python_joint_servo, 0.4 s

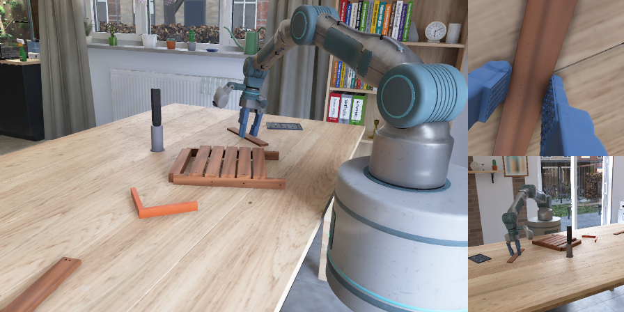R joints 43 66 53 10 62 -11, 596 -470 15, 10 13 -99, 60 78 17, 33. Torso joints 117. Base. Camera 63 860 405, 37 -87 -32, -91 -40 3
arm.servo_j([0.746, 1.156, 0.923, 0.175, 1.085, -0.184])
arm.gripper.move(0.033)
torso.move(0.117)
base.move(0.000, 0.000, 0.000)

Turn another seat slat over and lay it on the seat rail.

arm.servo_j([0.746, 1.136, 0.932, 0.177, 1.097, -0.182])
arm.gripper.move(0.000)
